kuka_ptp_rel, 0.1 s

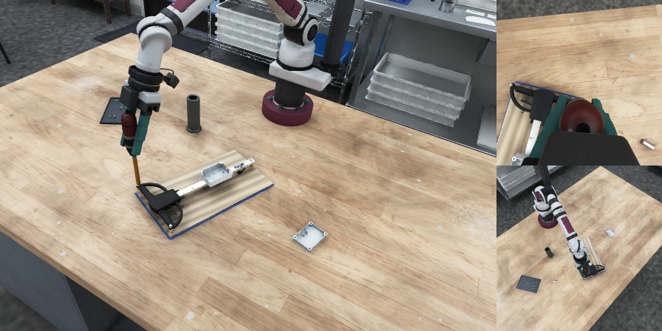R joints 14 46 69 -13 51 -15, 573 -139 919, 35 -8 -93, -21 -98 1, 32. Camera 1030 378 1448, -68 -33 -66, -50 86 8

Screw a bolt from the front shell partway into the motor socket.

PTP_REL {A1 0.09, A2 0.00, A3 -0.02, A4 0.04, A5 0.02, A6 -0.12}
GRIP(0.1)
